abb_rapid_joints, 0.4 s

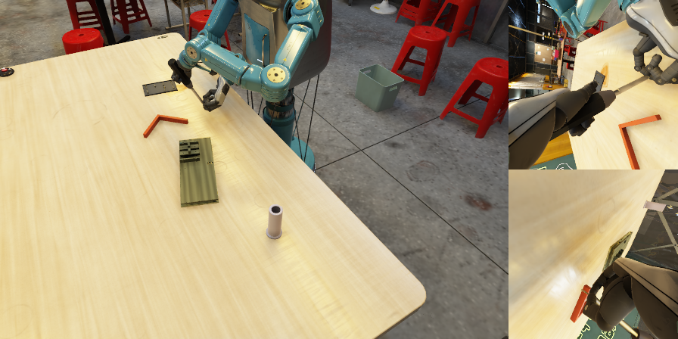R joints 49 1 -90 101 -19 -89 -4, 442 70 47, 77 -45 -46, 38 89 -24, 0, tips 18 39 106, 19 51 108, 7 45 63. L joints 71 37 -62 106 72 -60 -54, 543 72 160, 55 -5 -84, 20 98 7, 0, tips 65 -96 79, 22 -37 80, 5 -34 70. Torso joints 255. Base. Camera 839 1181 833, -36 -61 -71, -87 50 1
T_ROB_R: MoveAbsJ [49.2,0.7,-89.7,100.6,-18.6,-88.9,-4.3], vmax, fine, tool0;
T_ROB_R: g_MoveTo 0.0;
T_ROB_R: Set_thumb [18.0,38.6,106.2];
T_ROB_R: Set_index [19.2,51.3,107.7];
T_ROB_R: Set_middle [6.6,45.0,63.0];
T_ROB_L: MoveAbsJ [70.6,37.1,-61.9,105.7,72.1,-60.0,-53.8], vmax, fine, tool0;
T_ROB_L: g_MoveTo 0.0;
T_ROB_L: Set_thumb [64.8,-96.2,79.1];
T_ROB_L: Set_index [21.6,-36.5,80.0];
T_ROB_L: Set_middle [5.1,-33.9,70.4];
Set_torso [254.8];
Set_base [0.0,0.0,0.0];

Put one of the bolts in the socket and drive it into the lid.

T_ROB_R: Set_thumb [17.7,41.0,105.2];
T_ROB_R: Set_index [20.2,46.6,104.5];
T_ROB_R: Set_middle [6.5,45.0,62.9];
T_ROB_L: MoveAbsJ [72.5,35.7,-64.3,110.6,58.5,-67.6,-35.5], vmax, fine, tool0;
T_ROB_L: Set_thumb [64.7,-95.6,79.9];
T_ROB_L: Set_index [22.1,-36.0,72.4];
T_ROB_L: Set_middle [5.2,-37.1,61.7];
Set_base [0.1,0.0,0.0];
